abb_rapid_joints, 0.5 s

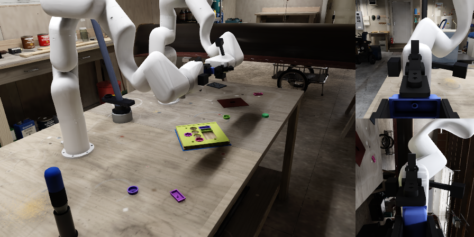R joints 50 8 -43 131 99 89 -47, 479 -28 300, 0 100 0, 0 0 100, 24. L joints -2 7 13 131 97 82 -138, 480 16 296, 0 -100 0, -100 0 0, 52. Camera 950 -951 555, -50 77 -39, 85 53 -4
T_ROB_R: MoveAbsJ [50.4,8.0,-43.4,131.3,99.0,89.0,-46.9], vmax, fine, tool0;
T_ROB_R: g_MoveTo 23.9;
T_ROB_L: MoveAbsJ [-2.5,6.9,13.4,130.9,96.9,81.7,-138.3], vmax, fine, tool0;
T_ROB_L: g_MoveTo 52.2;

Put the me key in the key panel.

T_ROB_R: MoveAbsJ [50.4,7.9,-43.4,131.3,99.0,88.9,-46.8], vmax, fine, tool0;
T_ROB_R: g_MoveTo 36.0;
T_ROB_L: g_MoveTo 43.5;
